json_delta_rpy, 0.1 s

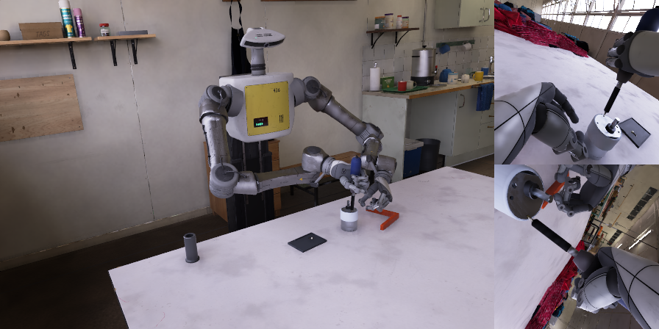R 688 16 948, 92 -31 -24, 30 95 -9, 0, tips 23 64 115, 22 42 72, 6 41 72, -10 35 69. L 585 125 829, -11 -81 -57, -99 13 0, 6, tips 17 -34 122, 19 -67 124, 7 -47 80, -11 -44 71. Base. Camera 1561 -831 1427, -86 42 -29, 46 88 -7

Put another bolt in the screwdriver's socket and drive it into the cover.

{"right": {"position": {"x": -2.1, "y": 0.9, "z": 1.2}, "rotation": {"roll": -0.3, "pitch": -0.9, "yaw": 0.0}}}
